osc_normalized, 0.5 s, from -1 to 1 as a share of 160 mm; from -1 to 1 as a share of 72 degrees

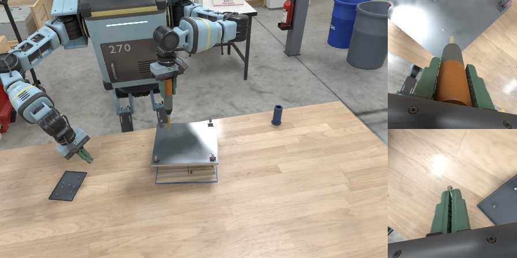R 521 -217 113, -2 37 -93, 59 -75 -31, 2. L 453 119 323, 2 -6 -100, 37 -93 6, 34. Base. Camera 1445 56 927, -77 12 -62, 18 98 -4

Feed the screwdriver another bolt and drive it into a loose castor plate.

[-0.204, 0.521, 0.317, 0.241, -0.282, 0.509, 1.00, 0.017, -0.462, 0.193, -0.261, -0.020, 0.000, 0.98, 0.000, 0.000, 0.000]
